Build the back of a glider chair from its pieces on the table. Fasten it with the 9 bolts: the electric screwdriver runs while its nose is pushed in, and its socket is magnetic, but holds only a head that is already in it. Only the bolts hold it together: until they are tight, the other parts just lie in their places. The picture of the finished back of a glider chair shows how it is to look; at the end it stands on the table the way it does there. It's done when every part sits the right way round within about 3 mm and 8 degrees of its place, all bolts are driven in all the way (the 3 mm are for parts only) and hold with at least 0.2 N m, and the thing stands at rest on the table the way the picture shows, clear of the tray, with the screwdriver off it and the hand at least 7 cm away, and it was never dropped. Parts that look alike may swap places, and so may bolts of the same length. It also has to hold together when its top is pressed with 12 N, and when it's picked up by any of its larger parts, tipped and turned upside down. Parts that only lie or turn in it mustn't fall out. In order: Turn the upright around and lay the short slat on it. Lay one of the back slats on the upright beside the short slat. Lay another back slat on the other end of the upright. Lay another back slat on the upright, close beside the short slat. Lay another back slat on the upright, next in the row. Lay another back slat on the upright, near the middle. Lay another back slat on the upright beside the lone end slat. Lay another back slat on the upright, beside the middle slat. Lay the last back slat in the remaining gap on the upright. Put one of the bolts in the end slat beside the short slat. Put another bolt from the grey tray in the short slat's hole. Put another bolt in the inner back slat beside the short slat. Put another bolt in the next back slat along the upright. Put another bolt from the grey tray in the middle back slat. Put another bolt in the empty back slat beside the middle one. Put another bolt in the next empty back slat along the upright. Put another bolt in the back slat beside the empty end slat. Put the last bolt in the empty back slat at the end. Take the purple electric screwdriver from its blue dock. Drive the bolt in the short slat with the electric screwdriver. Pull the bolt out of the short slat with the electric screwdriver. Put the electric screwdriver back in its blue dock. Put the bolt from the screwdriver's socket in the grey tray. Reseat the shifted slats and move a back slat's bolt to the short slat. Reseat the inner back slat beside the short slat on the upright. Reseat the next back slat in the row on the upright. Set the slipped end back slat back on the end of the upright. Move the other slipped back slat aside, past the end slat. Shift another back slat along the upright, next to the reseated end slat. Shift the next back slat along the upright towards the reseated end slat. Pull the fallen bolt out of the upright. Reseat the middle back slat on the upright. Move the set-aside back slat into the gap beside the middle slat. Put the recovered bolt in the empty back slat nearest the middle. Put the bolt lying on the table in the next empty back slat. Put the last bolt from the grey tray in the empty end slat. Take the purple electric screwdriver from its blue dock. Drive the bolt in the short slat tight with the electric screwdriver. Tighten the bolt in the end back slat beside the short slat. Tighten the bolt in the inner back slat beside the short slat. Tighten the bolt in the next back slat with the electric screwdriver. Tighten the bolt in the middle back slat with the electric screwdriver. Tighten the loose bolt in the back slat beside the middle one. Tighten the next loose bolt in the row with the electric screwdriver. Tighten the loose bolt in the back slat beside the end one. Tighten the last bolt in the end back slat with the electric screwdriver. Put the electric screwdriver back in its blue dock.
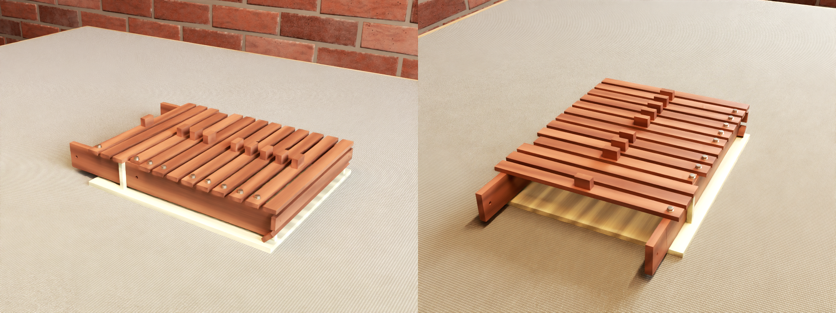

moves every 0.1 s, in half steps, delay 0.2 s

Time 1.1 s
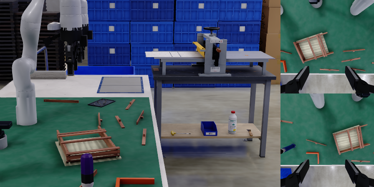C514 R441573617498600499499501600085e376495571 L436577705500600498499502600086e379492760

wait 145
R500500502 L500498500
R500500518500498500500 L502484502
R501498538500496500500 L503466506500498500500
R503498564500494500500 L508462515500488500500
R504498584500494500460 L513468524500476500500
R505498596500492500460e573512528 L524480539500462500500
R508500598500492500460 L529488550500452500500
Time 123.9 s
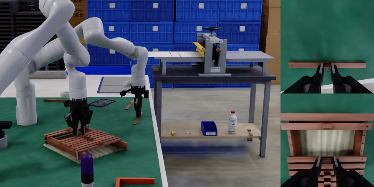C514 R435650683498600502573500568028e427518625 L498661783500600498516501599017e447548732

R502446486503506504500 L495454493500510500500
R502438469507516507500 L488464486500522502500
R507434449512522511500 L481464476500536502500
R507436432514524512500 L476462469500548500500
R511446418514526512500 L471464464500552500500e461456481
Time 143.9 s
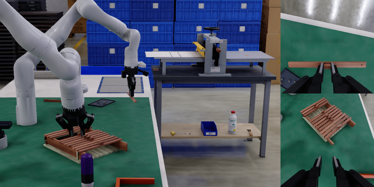C514 R443626611498585552600501502028e388510543 L488642820501600502525502403017e435525779

L488486399500460500500
L484490401500458500500
L480494402500458502500
L472496401500460502500
L468496399500460500500e463482424
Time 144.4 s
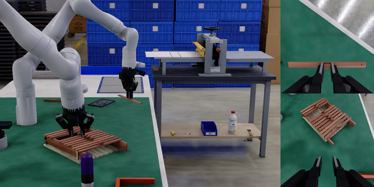C514 R443626611498585552600501502028e388510543 L486639796500600502556501417017e430518758

L468496403500460500500e464490418
L469498405500462502500
L469498407500464502500
L467498410500464500500
L468498412500462500500
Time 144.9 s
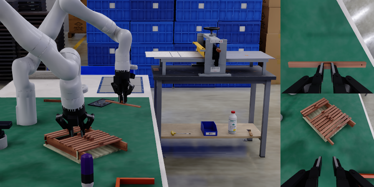C514 R443626611498585552600501502028e388510543 L477638767499600501585502447017e421515737

L468500414500462500500e457500437
L468500412500464502500
L468500414500464502500
L468500414500464500500
L464500418500464500500
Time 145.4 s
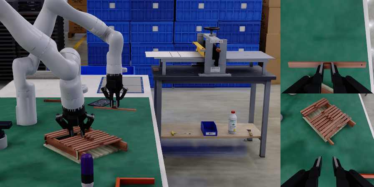C514 R443626611498585552600501502028e388510543 L469638746499600501597502476017e409513721

L462500418500466500500
L458502419498464500500
L454506419500464502500e446512449
L451506422500464500500
L447504427500464500500
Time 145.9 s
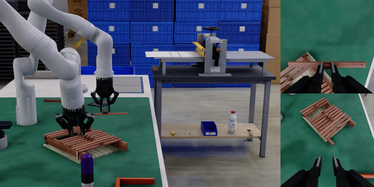C514 R443626611498585552600501502028e388510543 L458638721499600500599501514017e396514708

L444506429500464500500
L442508429500464502500e435518454
L440512430500462502500e430526449
L440512432498464500500
L445514437498468500500
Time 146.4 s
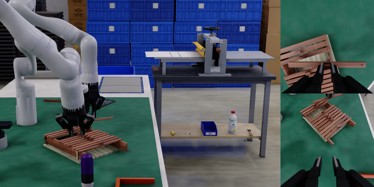C514 R443626611498585552600501502028e388510542 L444639701499600500589501546017e379517696

L457514449500472500500
L471514466500480502500e474512485
L485512478498490500500
L494512489498496500500
L495510497
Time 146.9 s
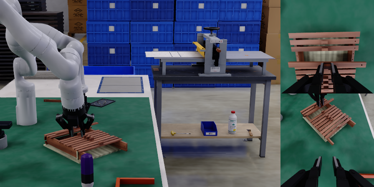C514 R443626611498585552600501502028e388510542 L433643689499600499575501566017e365523688

L500504500
hold
hold
L500500500
hold
hold
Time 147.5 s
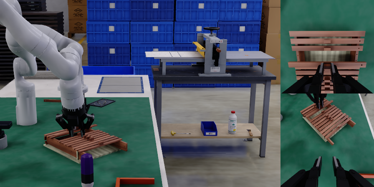C514 R443626611498585552600501502028e388510543 L432645687499600498574502568017e365523687

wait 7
L500506500502498500500
L500516500
L500522500502500500500
L502518502
L500514500
L500510500
L500506500
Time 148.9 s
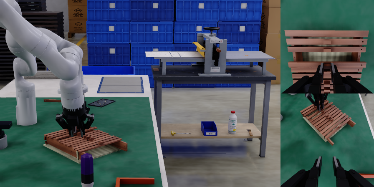C514 R443626611498585552600501502028e388510543 L432648687499600500573501568017e366526685

hold
L500502500
L498502500
L498502498
L496502499
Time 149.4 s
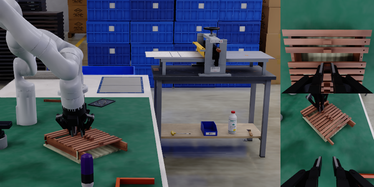C514 R443626611498585552600501502028e388510543 L432650687499600500573501568017e366526684

hold
hold
hold
L498502498
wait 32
L500502500500500502514
L500502500500500502511
hold
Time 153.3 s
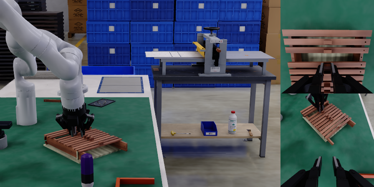C514 R443626611498585552600501502028e388510543 L432650687499600500573501568017e366526684

L500500500
hold
hold
L500488502500500500508
L501470508
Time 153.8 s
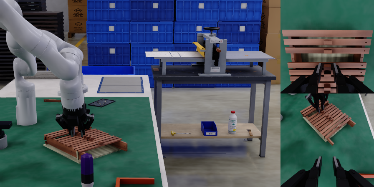C514 R443626611498585552600501502028e388510543 L432650687498600500573501568028e366527684

L504460530500504500500
L507466564500508500500
L510478589500510500500
L512488599500512500500
L508494602500514500500
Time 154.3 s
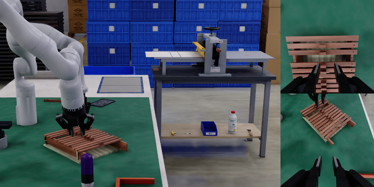C514 R443626611498585552600501502028e388510543 L432644692498600500574501567036e367521690

L506496604500514500500
L502496605502514500500e537472545
L501500607502514500500
L496500605500512498500
L493498606502512500500
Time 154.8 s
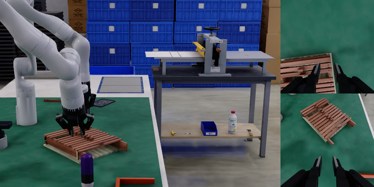C514 R443626611498585552600501502028e388510542 L434641722498600500583502556036e377511703

L488498605502512500500
L486500605502514500500
L482502605502514500500
L476502604502512500500e531484562
L470502603500512500500
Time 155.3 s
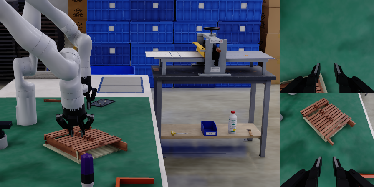C514 R443626611498585552600501502028e388510543 L432641750499600500589501546036e387504721

L470500603500512500500
L470498605502514500500
L470496605502514500500
L472496601502512500500
L473500599502512500500
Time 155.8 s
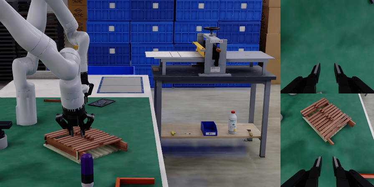C514 R443626611498585552600501502028e388510542 L425642775499600499593501535036e395499740

L471502599502512502500
L467504599500512502500e535510564
L465504598500512500500
L461502598500512500500
L459502597502514500500
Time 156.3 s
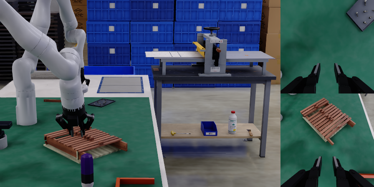C514 R443626611498585552600501502028e388510542 L417641802499600500597501524036e402499759

L455504595502514500500
L450504594500512500500
L448504590500512500500
L445504586500514500500
L441506585500514500500
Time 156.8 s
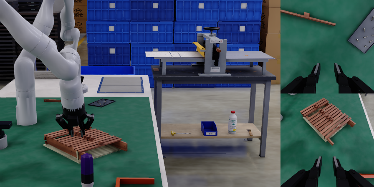C514 R443626611498585552600501502028e388510542 L406642828499600500599501511036e406502780

L441508585500512500500
L443510581502512500500
L449512570502510500500e489524566
L459516556500508500500
L473520538500506500500
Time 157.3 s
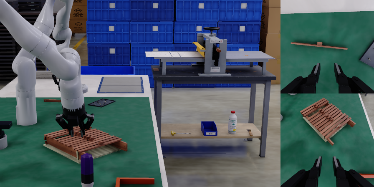C514 R443626611498585552600501502028e388510542 L389645853498600500600502497036e403507801

L485518520
L495516509
L499510504
L500506500
L500502500
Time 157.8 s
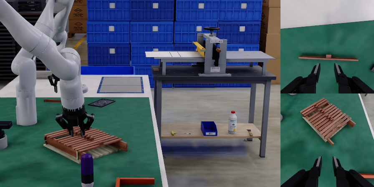C514 R443626611498585552600501502028e388510542 L383649862498600500600502493036e402512812

hold
hold
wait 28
L500502500500502500500
L503516508
L504532516500504500500
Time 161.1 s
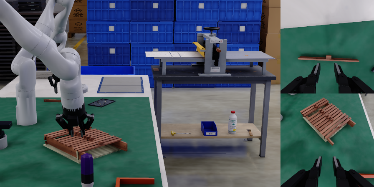C514 R443626611498585552600501502028e388510543 L383650862498600500600502493036e402513813

L504540518500506500500
L504540516500506500500
L503532508
L502524502
L499512492
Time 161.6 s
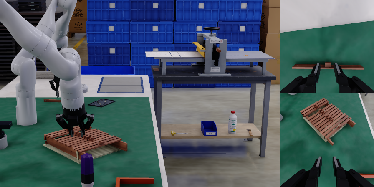C514 R443626611498585552600501502028e388510542 L384658866498600500599502489036e403518819

L497504476
L498498472
L498498474
L499500480
L500500488
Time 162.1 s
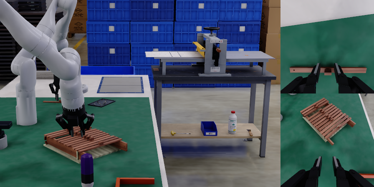C514 R443626611498585552600501502028e388510543 L384661862498600500599502488036e403518820

L501500494
hold
hold
L498500500500500500476
hold
hold
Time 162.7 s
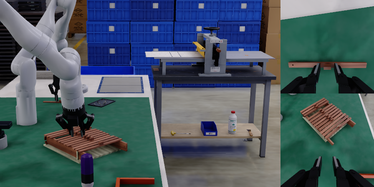C514 R443626611498585552600501502028e388510543 L383661859498600500599502488036e402517819

hold
L500500500
hold
L500500500500500500494
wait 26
L502494498
L502476498
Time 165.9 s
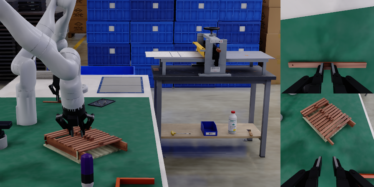C514 R443626611498585552600501502028e388510543 L383661859498600500599502488017e402517819

L507456491500504500500
L521448475500512500500
L536450457500522500500
L548456441500530500500
L553464430500536502500
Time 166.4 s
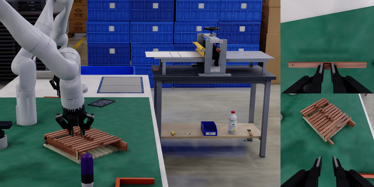C514 R443626611498585552600501502028e388510543 L386652855499600501598501483017e401511811

L555470420498538502500e499468417
L555474418498538500500
L557476415500538500500
L559476413500538500500
L554480410500536500500
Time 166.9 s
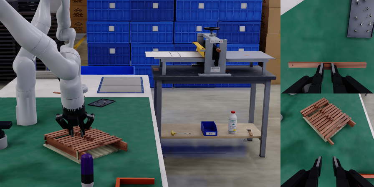C514 R443626611498585552600501502028e388510543 L399643838499600501589502454017e399501790

L548484409498536500500
L543488405498538500500
L539492406500538500500
L533498401500538500500
L529498401500536500500
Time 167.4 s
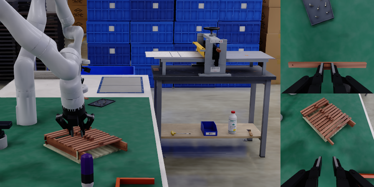C514 R443626611498585552600501502028e388510543 L414638811499600502565502424017e391495772

L527500401500536500500
L529502401498538500500
L526500397498538500500
L526498397498536500500
L526500395498536498500e495500466
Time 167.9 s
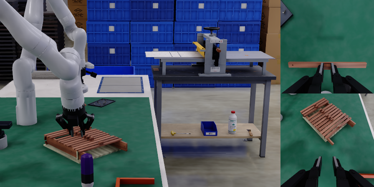C514 R443626611498585552600501502028e388510543 L421638787500600502538502408017e385493762

L528502395500538498500
L526500395500538500500
L524498396498538500500
L520500396498538500500
L516502397498536500500
